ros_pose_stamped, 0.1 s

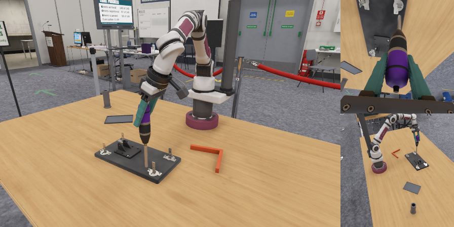R 489 62 966, 6 -41 -91, 99 15 0, 36. Camera 907 503 1232, -73 -57 -38, -62 79 0
pose: {position: {x: 0.4893, y: 0.0622, z: 0.9663}, orientation: {x: 0.637, y: 0.741, z: -0.139, w: 0.162}}
gripper: {position: 0.0358}

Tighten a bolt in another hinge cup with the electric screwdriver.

pose: {position: {x: 0.4893, y: 0.0613, z: 0.9559}, orientation: {x: 0.637, y: 0.741, z: -0.138, w: 0.162}}
gripper: {position: 0.0261}
